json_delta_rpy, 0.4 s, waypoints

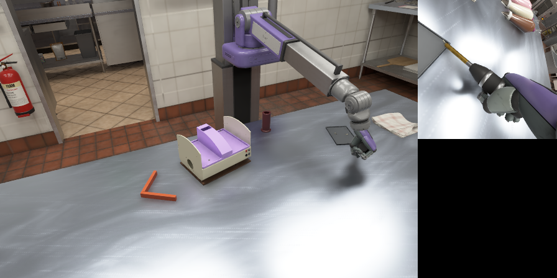R 826 21 28, -9 -42 -90, 56 73 -39, 0, tips 36 65 102, 19 31 76, 6 28 74, -8 26 68, -19 29 64. Base. Camera 1470 -762 711, -80 27 -53, 35 93 -6

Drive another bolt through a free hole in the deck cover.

{"arm": {"position": {"x": 0.9, "y": 8.2, "z": 0.0}, "rotation": {"roll": 0.6, "pitch": 0.1, "yaw": 2.0}, "thumb": {"thumb_x": -3.0, "thumb_y": 7.6, "thumb_z": -4.9}, "index": {"index_x": 0.0, "index_y": 0.0, "index_z": -22.0}, "middle": {"middle_x": 0.2, "middle_y": 0.4, "middle_z": -2.0}, "ring": {"ring_x": -0.3, "ring_y": 2.1, "ring_z": -14.9}, "little": {"little_x": 4.0, "little_y": 1.5, "little_z": -2.0}}, "base": {"forward": 0.1, "left": 0.1, "turn_left": 0.0}}
